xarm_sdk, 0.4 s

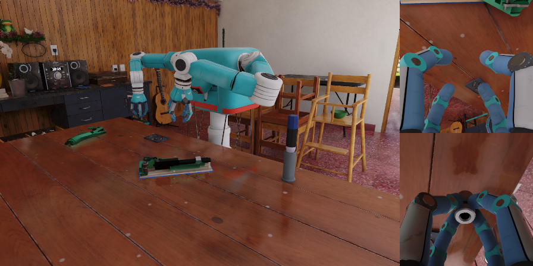R 305 -332 848, 0 0 -100, -92 38 0, 13, tips 0 -14 122, 12 0 122, 0 13 123, -14 0 123. L 409 210 956, -1 -28 -96, 96 27 -9, 45, tips 0 29 124, 30 0 123, 0 -30 123, -29 0 123. Base. Camera 998 1078 1216, -60 -75 -30, -78 63 -2
right.set_servo_cartesian([305.4, -331.9, 847.9, 179.9, 0.0, -112.3])
right.set_gripper_position(89)
right.move_thumb(0.0, -14.0, 122.5)
right.move_index(11.8, 0.0, 122.4)
right.move_middle(0.0, 12.7, 123.0)
right.move_ring(-14.4, 0.0, 122.8)
left.set_servo_cartesian([409.2, 210.2, 956.1, -174.7, 15.6, 107.4])
left.set_gripper_position(303)
left.move_thumb(0.0, 28.8, 123.5)
left.move_index(29.6, 0.0, 123.5)
left.move_middle(0.0, -29.6, 123.1)
left.move_ring(-29.3, 0.0, 123.2)
base.move(0.0, 0.0, 0.0)

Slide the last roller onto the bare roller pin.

right.set_servo_cartesian([304.6, -330.9, 868.9, 179.8, 0.0, -112.3])
right.set_gripper_position(0)
right.move_thumb(0.0, -7.4, 119.4)
right.move_index(2.2, 0.0, 117.5)
right.move_middle(-1.0, 1.7, 117.7)
right.move_ring(-2.9, 0.0, 117.1)
left.set_servo_cartesian([409.7, 210.3, 959.3, -174.7, 15.7, 107.4])
left.set_gripper_position(304)
left.move_thumb(0.0, 28.0, 123.5)
left.move_index(29.2, 0.0, 123.4)
left.move_middle(0.0, -29.2, 123.3)
left.move_ring(-28.8, 0.0, 123.2)
